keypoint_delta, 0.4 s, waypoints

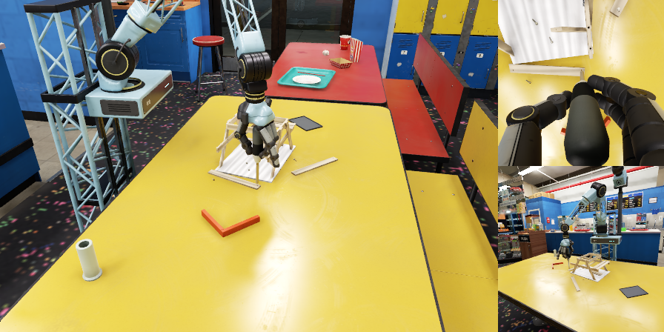R 15 579 1126, 0 100 2, 84 1 -54, 25, tips 0 -22 175, 30 18 177, 0 26 178, -30 95 176. Base. Camera 729, 0 49 87, 100 1 0

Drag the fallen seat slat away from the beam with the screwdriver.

R500503500513500492488500508t500522491i500481492m500479492r500500500 B500500500
